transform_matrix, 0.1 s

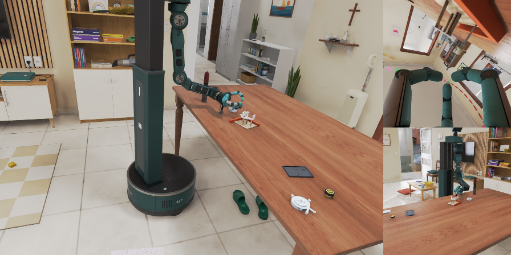R 358 -361 122, 45 -89 3, 89 45 1, 20, tips 0 -18 137, 16 9 136, -16 9 137. Base. Camera -746 -1351 627, 53 73 -44, 83 -56 8
matrix: 0.018 0.894 0.448 0.358 -0.019 0.448 -0.894 -0.361 -1.000 0.008 0.025 0.122; gripper: 0.020; thumb: 0.000 -0.018 0.137; index: 0.016 0.009 0.136; middle: -0.016 0.009 0.137
base: 0.000 0.000 0.000

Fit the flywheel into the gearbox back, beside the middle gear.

matrix: 0.019 0.894 0.448 0.356 -0.021 0.449 -0.893 -0.356 -1.000 0.007 0.027 0.139; index: 0.015 0.009 0.137
